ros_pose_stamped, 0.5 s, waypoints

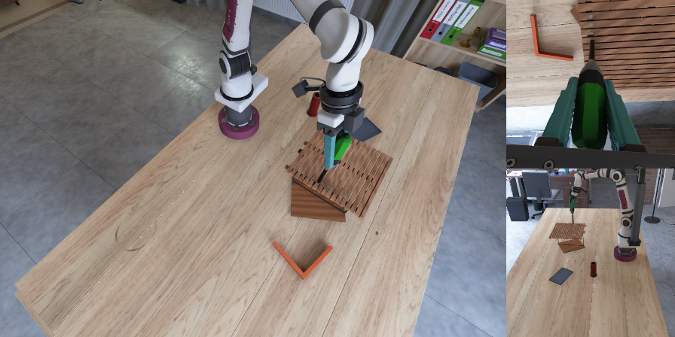R 405 -161 306, 28 -5 -96, 18 98 1, 31. Camera 410 -489 725, -28 41 -87, 82 57 0
pose: {position: {x: 0.4055, y: -0.1607, z: 0.3062}, orientation: {x: 0.090, y: 0.985, z: -0.010, w: 0.145}}
gripper: {position: 0.0307}

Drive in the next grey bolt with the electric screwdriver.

pose: {position: {x: 0.4054, y: -0.1607, z: 0.3071}, orientation: {x: 0.090, y: 0.985, z: -0.010, w: 0.145}}
gripper: {position: 0.0002}
